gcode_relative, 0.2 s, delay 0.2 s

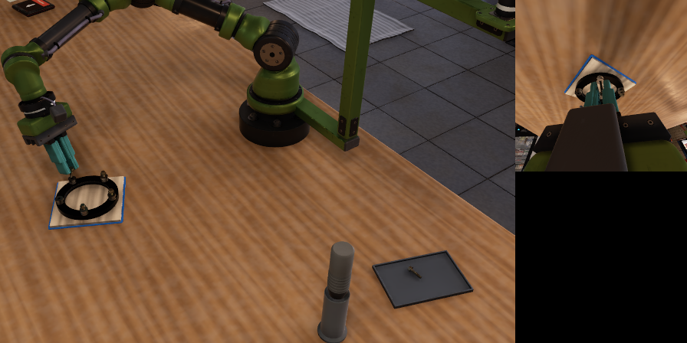R 481 -57 59, -11 29 -95, -94 -35 0, 11. Camera 685 932 802, -44 -64 -63, -83 56 0

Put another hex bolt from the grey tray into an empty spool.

G91 G1 X0.5 Y0.4 Z-1.0 A0.0 B0.0 C0.0 S0.5
